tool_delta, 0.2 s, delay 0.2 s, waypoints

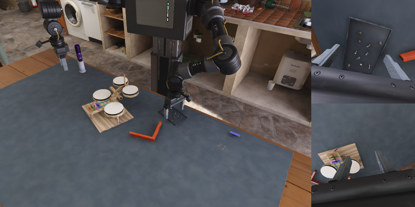R -490 566 1041, 0 100 0, -53 0 85, 60. L 107 795 928, 0 100 0, -77 -1 -64, 110. Camera 823, 0 62 78, 100 0 0

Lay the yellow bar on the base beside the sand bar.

R500501500500500500501 L570467478493500452489
